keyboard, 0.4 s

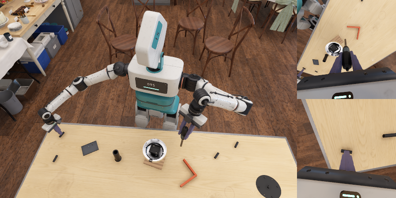R -714 1231 690, 0 100 0, -45 0 -89, 0. L 159 880 472, -23 95 -21, 69 0 -73, 30. Base. Camera 2026, -2 77 63, 100 3 0

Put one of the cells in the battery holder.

R> a9 r2 w18 z42 L> x30
